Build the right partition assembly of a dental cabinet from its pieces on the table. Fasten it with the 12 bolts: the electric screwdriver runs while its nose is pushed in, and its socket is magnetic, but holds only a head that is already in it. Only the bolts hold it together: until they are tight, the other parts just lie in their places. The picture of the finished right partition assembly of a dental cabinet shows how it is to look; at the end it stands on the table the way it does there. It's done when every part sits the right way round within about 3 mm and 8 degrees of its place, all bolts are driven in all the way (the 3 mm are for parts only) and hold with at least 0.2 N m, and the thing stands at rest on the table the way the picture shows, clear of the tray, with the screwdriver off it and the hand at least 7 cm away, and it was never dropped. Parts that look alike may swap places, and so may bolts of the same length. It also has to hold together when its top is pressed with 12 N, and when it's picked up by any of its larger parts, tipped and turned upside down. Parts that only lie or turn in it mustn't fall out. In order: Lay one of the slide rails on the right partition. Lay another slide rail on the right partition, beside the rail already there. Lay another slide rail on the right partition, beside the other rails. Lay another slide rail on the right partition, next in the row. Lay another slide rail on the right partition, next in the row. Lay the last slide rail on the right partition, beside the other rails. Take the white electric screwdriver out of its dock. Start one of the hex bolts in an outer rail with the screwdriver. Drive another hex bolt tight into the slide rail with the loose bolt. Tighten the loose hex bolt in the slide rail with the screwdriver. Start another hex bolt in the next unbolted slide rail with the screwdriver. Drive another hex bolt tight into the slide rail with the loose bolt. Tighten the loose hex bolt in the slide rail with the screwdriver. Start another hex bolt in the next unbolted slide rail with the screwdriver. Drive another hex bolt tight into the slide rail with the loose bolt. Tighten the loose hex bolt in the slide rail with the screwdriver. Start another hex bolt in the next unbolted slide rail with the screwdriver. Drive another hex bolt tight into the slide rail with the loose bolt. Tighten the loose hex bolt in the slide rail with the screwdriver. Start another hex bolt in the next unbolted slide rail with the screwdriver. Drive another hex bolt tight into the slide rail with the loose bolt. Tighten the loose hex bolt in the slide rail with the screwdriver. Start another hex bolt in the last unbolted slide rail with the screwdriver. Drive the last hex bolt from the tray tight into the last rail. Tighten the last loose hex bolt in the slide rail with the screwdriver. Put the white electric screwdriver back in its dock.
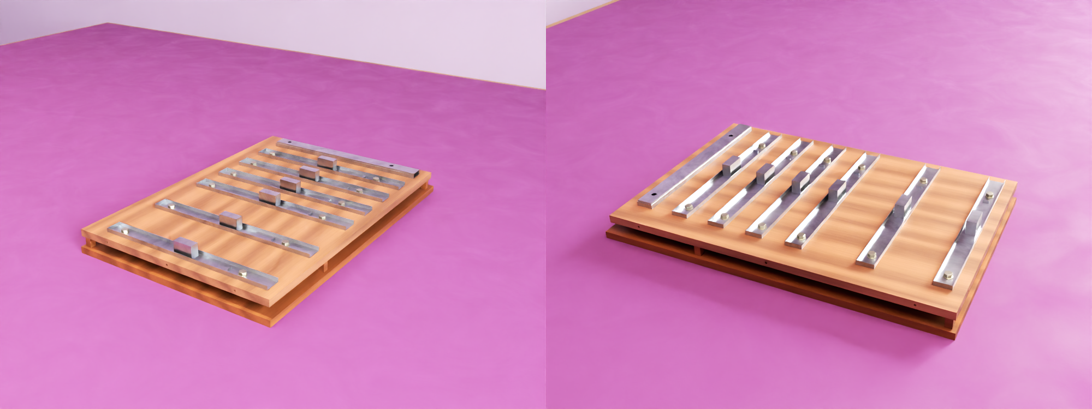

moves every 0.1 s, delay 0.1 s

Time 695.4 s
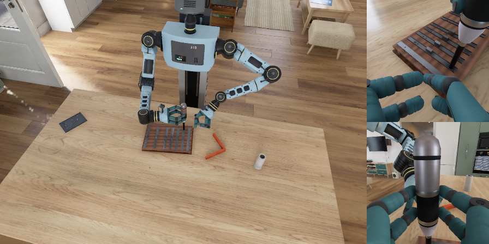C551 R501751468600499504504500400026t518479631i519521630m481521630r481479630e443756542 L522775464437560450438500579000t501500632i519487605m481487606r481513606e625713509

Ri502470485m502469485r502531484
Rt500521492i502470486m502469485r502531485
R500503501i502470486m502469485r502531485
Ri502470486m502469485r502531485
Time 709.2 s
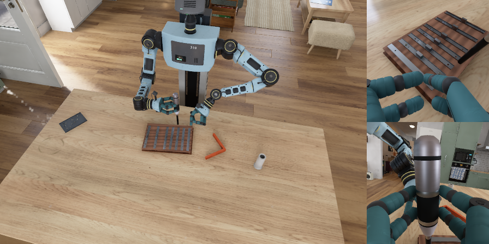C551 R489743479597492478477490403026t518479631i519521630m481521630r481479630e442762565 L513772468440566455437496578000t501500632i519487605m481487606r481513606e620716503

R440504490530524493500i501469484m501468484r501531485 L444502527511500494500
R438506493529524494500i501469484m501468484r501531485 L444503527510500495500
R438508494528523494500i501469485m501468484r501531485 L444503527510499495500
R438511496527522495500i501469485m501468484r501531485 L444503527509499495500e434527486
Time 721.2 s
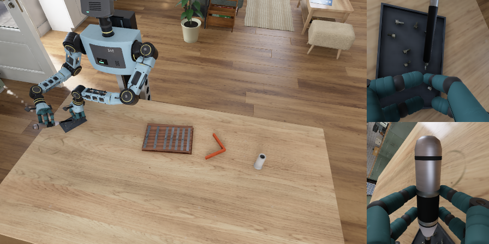C551 R298774470543545422435575507026t518479631i519521630m481521630r481479630e310755582 L328789496460592494431474568000t502500632i519487605m481487606r481513606e426738490

R503499503
R503499503
R503499503 Lt498499500
R503499503
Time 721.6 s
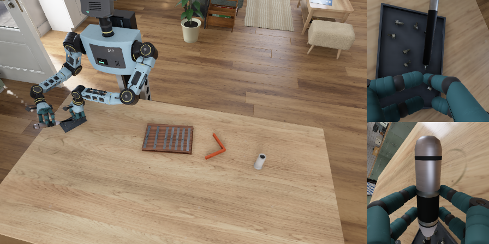C551 R299774471543545422435575507026t518479631i519521630m481521630r481479630e311755583 L327789496460591494431474568000t501500632i519487605m481487606r481513606e426738490

R503499503
R503499503 Lt499500500
R503499502 Lt499499499
R503499502
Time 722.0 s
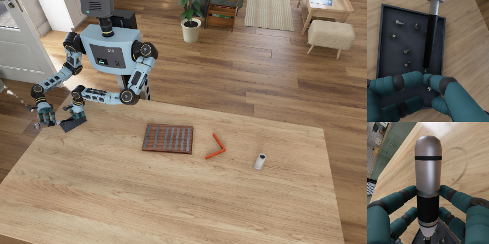C551 R300774472543545422435575507026t518479631i519521630m481521630r481479630e311755584 L327789496460591494431474568000t501499633i519487605m481487606r481513606e426738490

R503499502
R503499503 Lt499501500
R503499503 L501506500
R503499503
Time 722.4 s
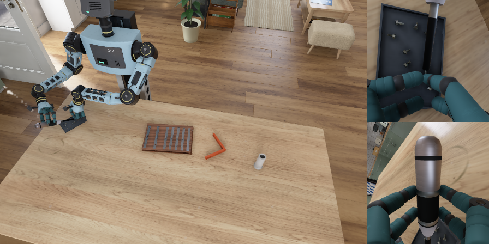C551 R301774472543545422435575507026t518479631i519521630m481521630r481479630e312755584 L327789496460591494431474568000t501500633i519487605m481487606r481513606e426738490

hold
Lt499502500
R500499500
R499497499
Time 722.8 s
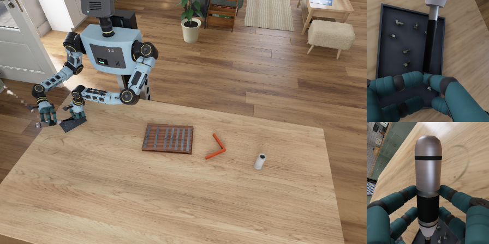C551 R301773473543545422435575507026t518479631i519521630m481521630r481479630e312755585 L327789496460591494431474568000t501499632i519487605m481487606r481513606e426738491

R499494498t500519493 L501502500
R498491497 L501498500
R497489497 L501494500
R497487498 L501491500500500500500
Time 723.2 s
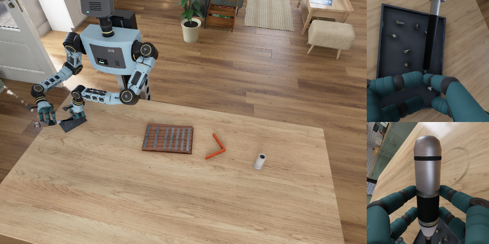C551 R300772472543545422434575507026t518479631i519521630m481521630r481479630e311755584 L328789496460592494431474568000t501500633i519487605m481487606r481513606e425738490

R499489499 L501491501t500500499
L502494501t500499499
hold
Lt500499500
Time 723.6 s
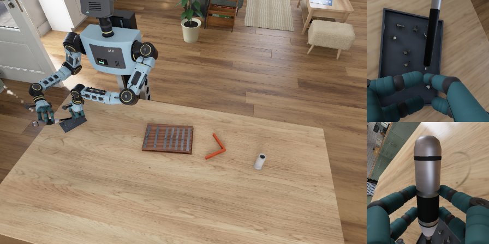C551 R299769471543545422434575506026t518479631i519521630m481521630r481479630e310754584 L327787496460592494431474568000t501500632i519487605m481487606r481513606e425737490

hold
hold
hold
hold
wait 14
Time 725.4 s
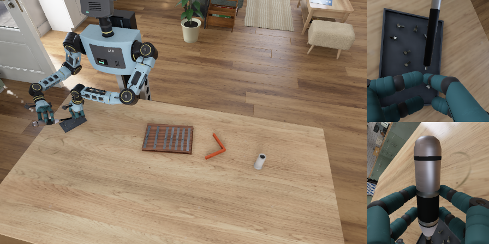C551 R299769471543545422434575506026t518479631i519521630m481521630r481479630e310754584 L327787496460592494431474568000t501500632i519487605m481487606r481513606e426737490

hold
hold
hold
hold
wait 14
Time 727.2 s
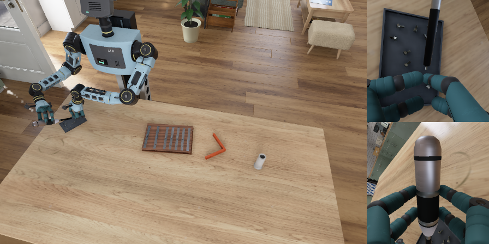C551 R299769471543545422434575506026t518479631i519521630m481521630r481479630e310754584 L327787496460592494431474568000t501500632i519487605m481487606r481513606e426737490

hold
hold
hold
hold
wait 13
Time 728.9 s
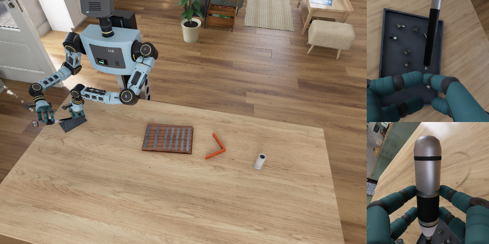C551 R299769471543545422434575506026t518479631i519521630m481521630r481479630e310754584 L327787496460592494431474568000t501500632i519487605m481487606r481513606e426737490

hold
hold
hold
hold
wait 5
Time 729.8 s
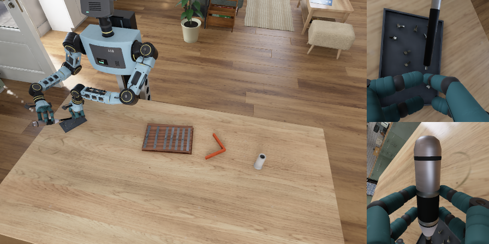C551 R299769471543545422434575506026t518479631i519521630m481521630r481479630e310754584 L327787496460592494431474568000t501500632i519487605m481487606r481513606e426737490

hold
hold
hold
hold
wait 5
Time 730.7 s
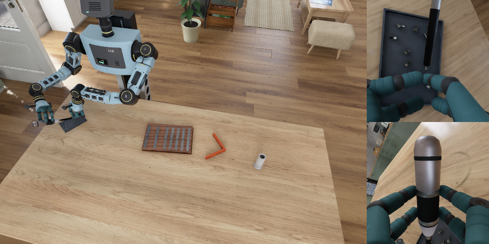C551 R299769471543545422434575506026t518479631i519521630m481521630r481479630e310754584 L327787496460592494431474568000t501500632i519487605m481487606r481513606e426737490

hold
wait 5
L501499501
L501494500
L502489499501501501500e501494494
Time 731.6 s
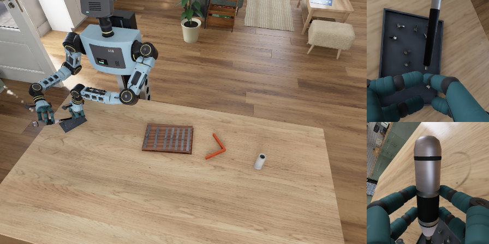C551 R299769471543545422434575506026t518479631i519521630m481521630r481479630e310754584 L327787496460592494431474568000t501500632i519487605m481487606r481513606e426737490

L505482491503502503500
L509477481505503504500
L515472469508504507500
L522469461510505509500
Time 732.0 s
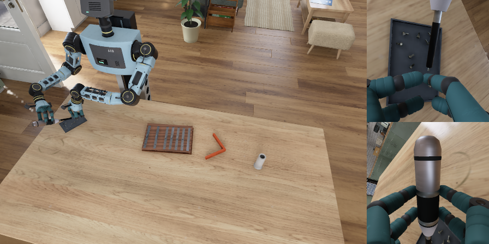C551 R299769471543544422434575506026t518479631i519521630m481521630r481479630e310754584 L329781492458591499433470568000t501500632i519487605m481487606r481513606e428735487

L529468455511505511500
L531468456510505512500
Re486490506 L524477468507504509500
Re473480512 L514487483
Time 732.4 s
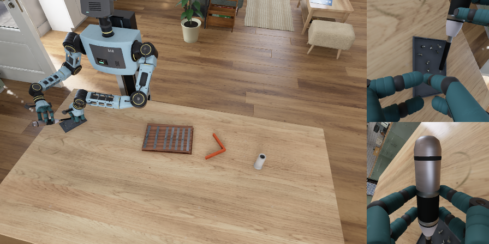C551 R300769471543544422434575506026t518479631i519521630m481521630r481479630e310754584 L337771479447584512442454567000t501499632i519487605m481487606r481513606e441734482

Re463471515
Re461467513 L502498499500500501500
R500497502e465467510 L506497496501500502500
R501493501 L519490484503501506500
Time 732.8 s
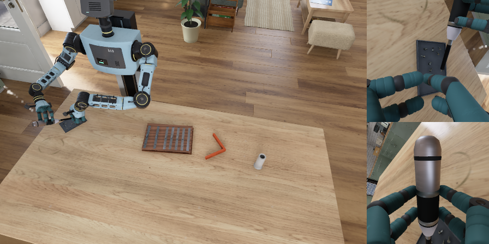C551 R299769471543545422434575506026t518479631i519521630m481521630r481479630e300746588 L339769476445582514444451567000t501499632i519487605m481487606r481513606e445734481

R504487501499499500500 L533483472504501509500
R509478499497497501500 L544479464505501512500e546498498
R516470497495495502500 L549480462504501513500
R524462494492493502500e493495496 L551481463503501513500
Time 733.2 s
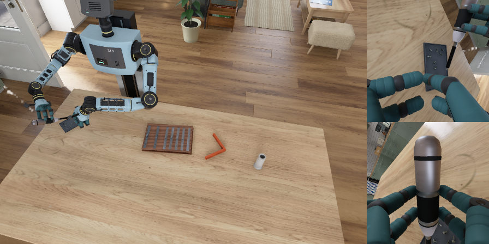C551 R301765471544543422434575504026t518479631i519521630m481521630r481479630e294740590 L349764467437576518450443565000t501499632i519487605m481487606r481513606e455734480

R533456492490491502500 L553483465501500513500
R540454491489490502500 L556485466500499513500
R545455490489490502500 L558488468499498512500
R549458490489490502500 L560490470497497512500
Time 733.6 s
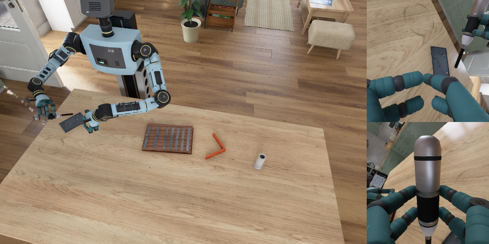C551 R312751468551537422432573490026t518479631i519521630m481521630r481479630e292739588 L366758455427565519459435564000t501499632i519487605m481487606r481513606e471734483

R551461489488490502500 L561492472496496511500
R553464489488490503500 L562494475495495510500
R554467490488490503500i500468483 L563496477494495508500
R556470490489490502500 L564498479492494507500
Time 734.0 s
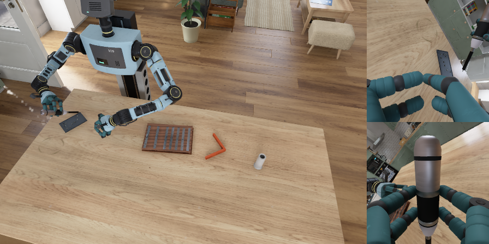C551 R329738464559528424432568473026t518479631i519521630m481521630r481479630e290739582 L386755445418556512464433565000t501499632i519487605m481487606r481513606e487733490

R557473490489490502500 L564500481491494506500
R557475489489490502500 L564502484490493505500
R558478489489490502500 L564504486489493503500
R559480489489490502500 L564506489488492502500e534478531
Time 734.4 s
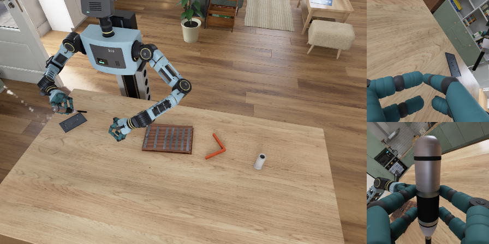C551 R348730460566521428434562457026t518479631i519521630m481521630r481479630e289742571 L407755438414551501463438569000t501499632i519487605m481487606r481513606e500730500

R561483490489490502500 L564508492487492500500
R562485490489490502500 L563509496486492498500
R562487491489490502500 L562511500485493496500
R563488491489490503500 L560514503485493494500
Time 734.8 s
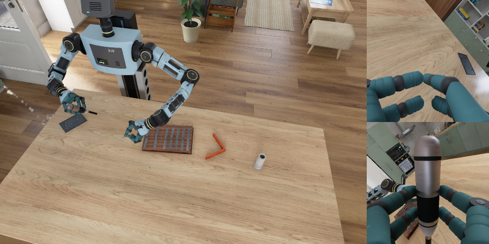C551 R368724455574514434438554443026t518479631i519521630m481521630r481479630e295747557 L429757435415550485457449574000t501499632i519487605m481487606r481513606e512722511

R563491491489490503500 L557516506484493493500e518476533
R562494491488490503500 L555519511483494490500e511497542
R562497492488490502500 L555522516482494487500
R562500492488490502500 L554525521481494484500
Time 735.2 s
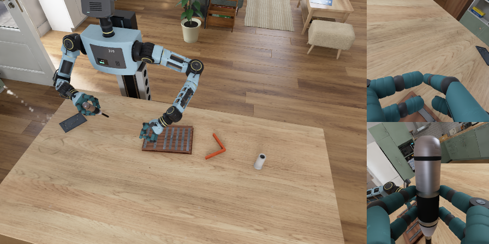C551 R389722452580509441444544430025t518479631i519521630m481521630r481479630e305751543 L448763436420552469448467579000t501499632i519487605m481487606r481513606e518714522

R562502493488489503500r500531484 L551526524482494483500
R562506494488489503500 L542524524485496483500e492516551
R562509494488489503500i500469484 L531520521489497486500
R561513495487489503500 L517513514493498491500e492511525
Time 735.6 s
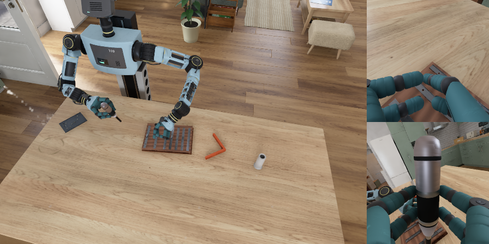C551 R410723449587504451453532418025t518479631i519521630m481521630r481479630e316752532 L464771443433558454440493580000t501499632i519487605m481487606r481513606e518720541

R560516495487488503500
R556519497487488503500
R552523498487489503500 L500500502500500499500
R547527500487489503500 L500499502
